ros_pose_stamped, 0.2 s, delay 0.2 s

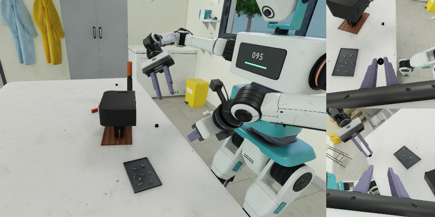R 435 -118 1007, 0 76 -64, 71 -45 -53, 42. L 396 66 924, 0 -69 -73, -96 -20 18, 19. Base. Camera 700 524 1257, -34 -84 -41, -94 35 6
right_pose: {position: {x: 0.4354, y: -0.1175, z: 1.0067}, orientation: {x: -0.836, y: -0.351, z: -0.164, w: 0.389}}
right_gripper: {position: 0.0421}
left_pose: {position: {x: 0.3964, y: 0.0660, z: 0.9236}, orientation: {x: 0.740, y: -0.562, z: 0.226, w: 0.293}}
left_gripper: {position: 0.0186}
base: {forward: 0.0000, left: 0.0000, turn_left: 0.000}

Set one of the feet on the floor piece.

right_pose: {position: {x: 0.4113, y: -0.0342, z: 1.0169}, orientation: {x: -0.636, y: -0.473, z: -0.365, w: 0.489}}
right_gripper: {position: 0.0295}
left_pose: {position: {x: 0.3976, y: 0.0828, z: 0.9888}, orientation: {x: 0.602, y: -0.540, z: 0.394, w: 0.437}}
left_gripper: {position: 0.0000}
